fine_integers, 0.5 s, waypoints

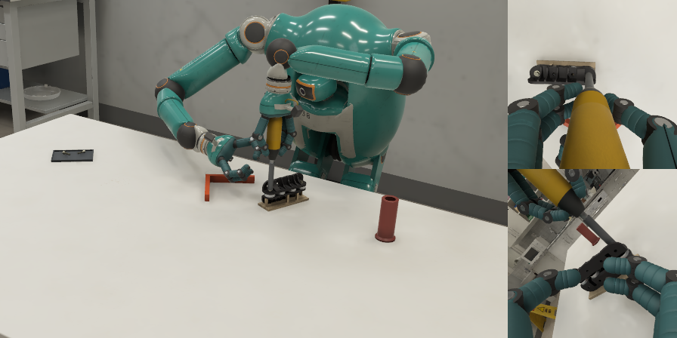R 495 -38 86, 25 97 -6, 70 -23 -68, 22, tips 0 -20 129, 12 19 131, -12 19 130. L 545 29 157, 5 -1 -100, 88 -48 5, 22, tips 0 20 145, 12 -19 146, -12 -20 146. Base. Camera 2035 654 772, -84 -38 -38, -43 90 5
49513,-3823,8585,-16311,-4730,-8179,2205,0,-2026,12936,1152,1897,13066,-1152,1880,13045,54501,2898,15681,26683,15883,501,2169,0,1966,14485,1152,-1864,14600,-1151,-1963,14586,0,0,0

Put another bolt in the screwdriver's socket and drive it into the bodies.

49629,-3825,8509,-16378,-4772,-8135,2207,0,-2047,12931,1151,1851,13055,-1152,1893,13037,54550,2969,13941,26792,15800,463,708,0,266,13745,1151,-522,14156,-1151,-505,14030,6,3,-1
